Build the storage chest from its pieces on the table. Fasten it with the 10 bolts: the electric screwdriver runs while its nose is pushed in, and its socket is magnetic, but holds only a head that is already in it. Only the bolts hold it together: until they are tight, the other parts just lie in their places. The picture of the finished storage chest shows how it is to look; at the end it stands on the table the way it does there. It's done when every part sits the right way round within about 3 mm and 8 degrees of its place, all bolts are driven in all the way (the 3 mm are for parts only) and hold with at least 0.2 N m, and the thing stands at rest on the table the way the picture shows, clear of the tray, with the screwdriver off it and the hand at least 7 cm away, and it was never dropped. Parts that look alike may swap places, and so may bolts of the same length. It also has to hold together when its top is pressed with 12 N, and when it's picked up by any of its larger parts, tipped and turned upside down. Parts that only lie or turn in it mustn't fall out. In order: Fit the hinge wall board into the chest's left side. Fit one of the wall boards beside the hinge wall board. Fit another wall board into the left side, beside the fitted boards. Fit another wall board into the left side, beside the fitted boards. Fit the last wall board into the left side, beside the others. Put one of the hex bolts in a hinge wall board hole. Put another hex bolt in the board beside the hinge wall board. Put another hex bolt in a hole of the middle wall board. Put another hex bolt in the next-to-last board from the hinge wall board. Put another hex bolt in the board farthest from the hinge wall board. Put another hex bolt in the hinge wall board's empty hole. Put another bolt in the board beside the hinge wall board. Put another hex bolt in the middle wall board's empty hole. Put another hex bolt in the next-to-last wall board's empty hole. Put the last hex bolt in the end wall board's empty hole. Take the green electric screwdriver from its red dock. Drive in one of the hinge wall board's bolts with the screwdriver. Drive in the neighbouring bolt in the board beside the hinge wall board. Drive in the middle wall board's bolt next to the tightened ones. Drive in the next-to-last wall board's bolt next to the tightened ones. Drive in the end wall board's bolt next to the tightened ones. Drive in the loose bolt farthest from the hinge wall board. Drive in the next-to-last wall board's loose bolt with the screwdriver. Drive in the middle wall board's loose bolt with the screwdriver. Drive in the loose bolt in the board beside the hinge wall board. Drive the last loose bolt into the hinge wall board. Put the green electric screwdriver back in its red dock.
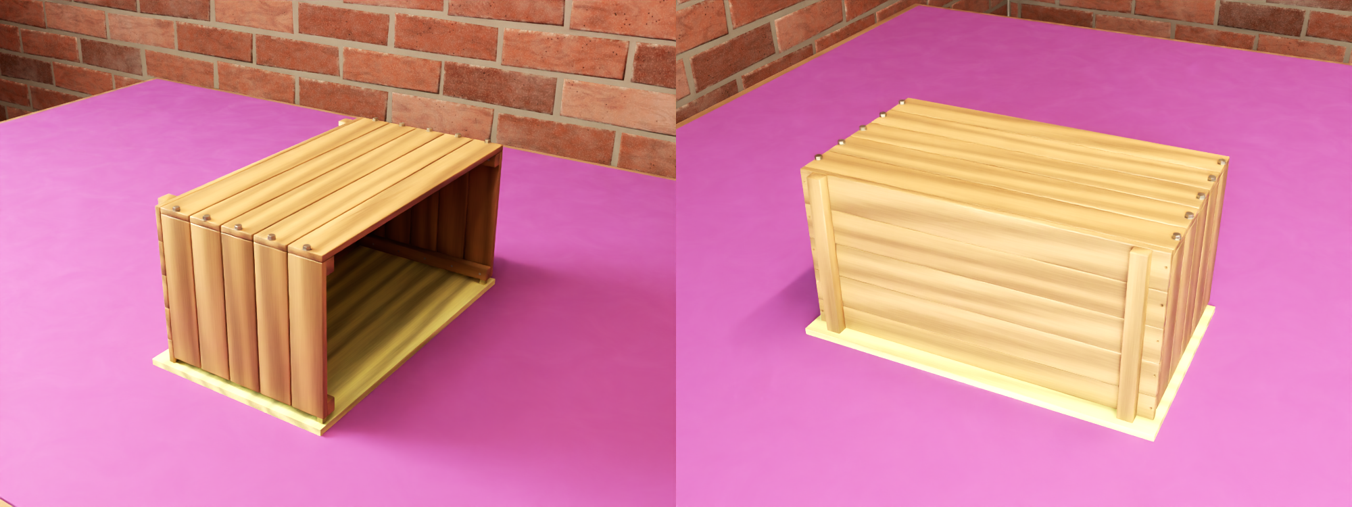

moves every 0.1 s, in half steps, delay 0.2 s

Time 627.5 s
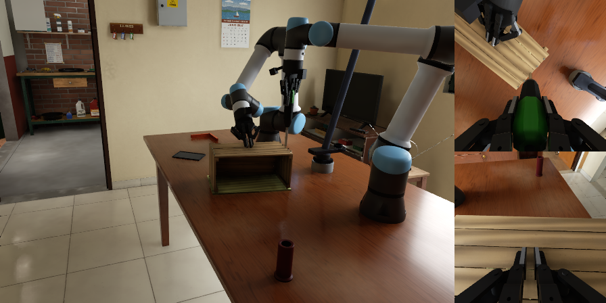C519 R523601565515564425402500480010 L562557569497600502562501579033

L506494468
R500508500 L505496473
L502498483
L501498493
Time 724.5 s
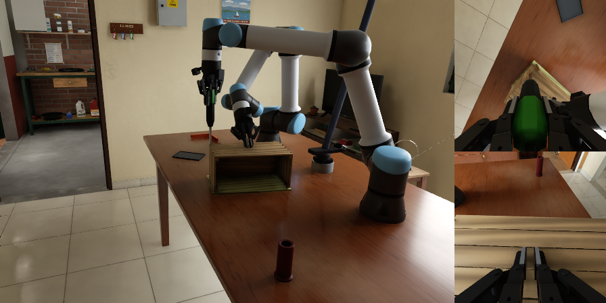C519 R523601565515564425402500480010 L484561574497600502562500578033

hold
R500508500
L498510499
hold
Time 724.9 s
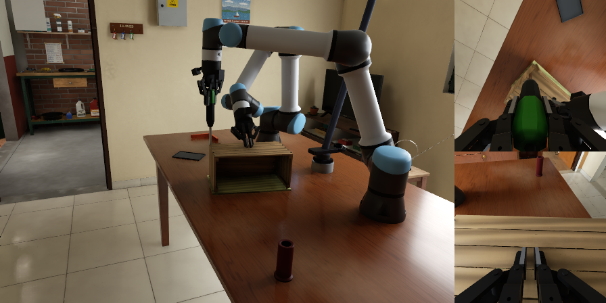C519 R523601565515564425402500480010 L484561574497600502562500578033

hold
R500506500
L499508502
hold
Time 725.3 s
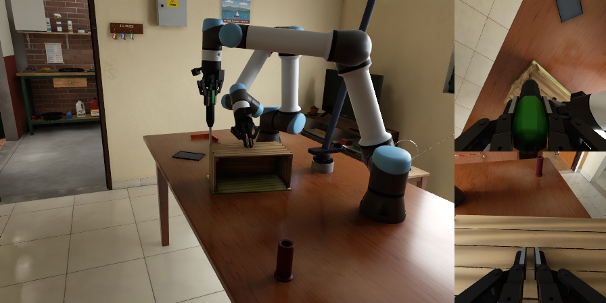C519 R523601565515564425402500480010 L483561574497600502562500578033

hold
L500510500
hold
R500508500
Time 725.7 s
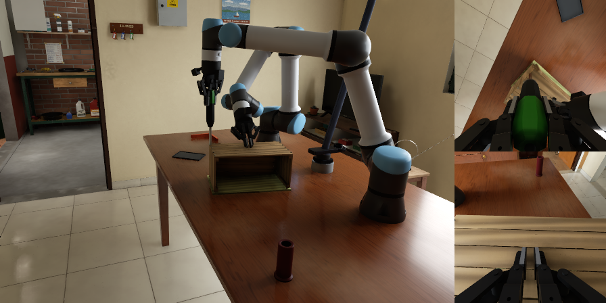C519 R523601565515564425402500480010 L483561574497600502562500578033

hold
hold
hold
R500506500
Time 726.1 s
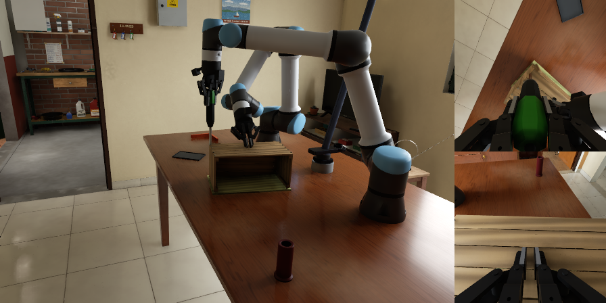C519 R523601565515564425402500480010 L483561574497600502562500578033

hold
hold
hold
hold
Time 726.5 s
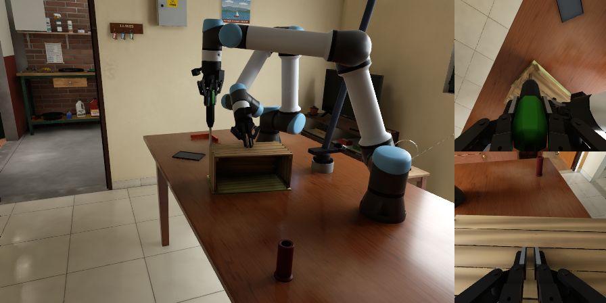C519 R523601565515564425402500480010 L483561574497600502562500578033

hold
hold
hold
hold
hold
hold
hold
hold
hold
hold
hold
hold
hold
hold
hold
hold
hold
R500508500
hold
hold
R500506500
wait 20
R500508500
hold
hold
R500506500
hold
hold
hold
hold
R500508500
hold
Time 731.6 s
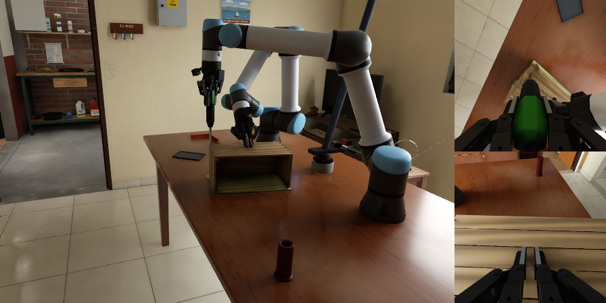C519 R523601565515564425402500480010 L483561574497600502562500578033

hold
R500506500
hold
hold
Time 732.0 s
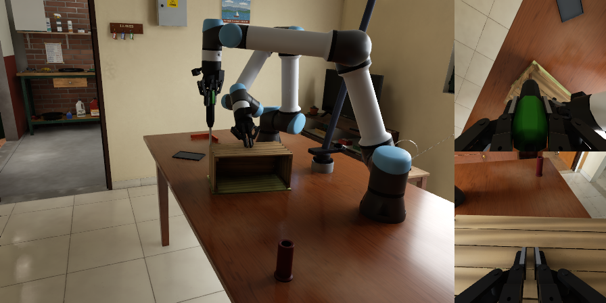C519 R523601565515564425402500480010 L483561574497600502562500578033

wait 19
L498502499
L497492500
L499482502
R500508500 L500476500
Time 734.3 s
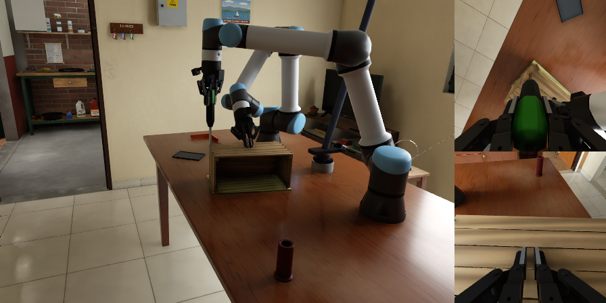C519 R523601565515564425402500480010 L483560574498600502562500578033

L500468500
R500506500 L500482500
hold
hold
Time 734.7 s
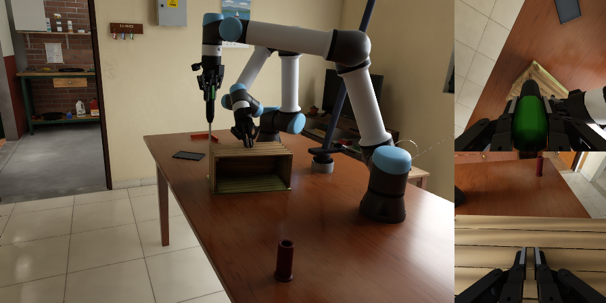C519 R523601565515564425402500480010 L483556574497600502562500578033

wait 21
R500506500503500500506
R500502500 L501492496
R500496500 L503486490
R500486503 L507478477
